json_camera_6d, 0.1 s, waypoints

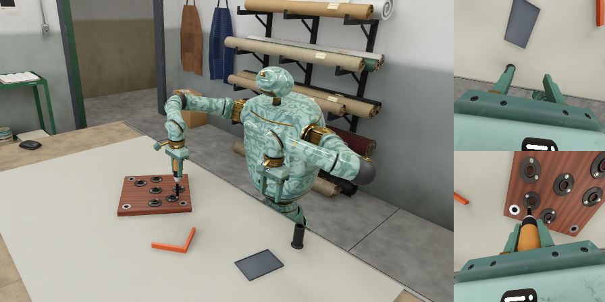R -215 89 1476, -4 91 42, -66 -34 67, 31. L 152 152 1199, -4 91 42, -66 -34 67, 60. Base. Camera 863, 4 -91 -42
{"right": {"position": [-0.215, 0.089, 1.476], "rotation": [-0.752, 0.246, -0.612, -0.658, -0.337, 0.673], "gripper": 0.031}, "left": {"position": [0.152, 0.152, 1.199], "rotation": [-0.753, 0.248, -0.610, -0.657, -0.336, 0.675], "gripper": 0.060}, "base": [0.000, 0.000, 0.000]}

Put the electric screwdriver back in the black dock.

{"right": {"position": [-0.214, 0.062, 1.463], "rotation": [-0.751, 0.243, -0.614, -0.659, -0.332, 0.675], "gripper": 0.000}, "left": {"position": [0.153, 0.152, 1.198], "rotation": [-0.752, 0.247, -0.611, -0.658, -0.335, 0.674], "gripper": 0.060}, "base": [0.000, 0.000, -0.001]}
